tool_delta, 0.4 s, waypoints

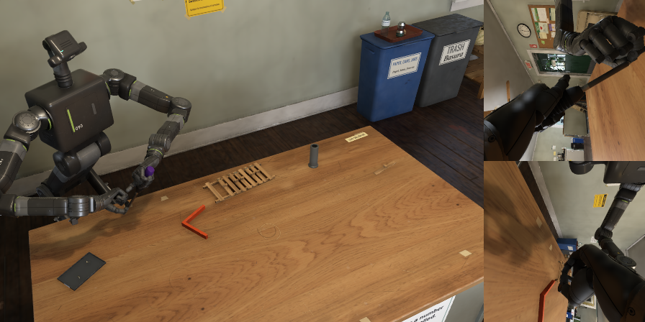R -492 1125 1237, 75 66 10, -7 -8 99, 0, tips 18 40 107, 19 51 109, 6 45 63, -10 43 56, -22 41 51. L -389 1008 1185, 32 56 -77, 75 35 56, 0, tips 64 -96 79, 21 -29 72, 5 -27 62, -11 -25 57, -29 -45 74. Base. Camera 2001, -3 59 80, 100 5 0

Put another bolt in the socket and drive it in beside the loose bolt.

R499500500t503517488i504483487m500500500r500500500l500500500 L502502496500500500500t500500501i501500496m500499499r500499497l500500500 B500500500
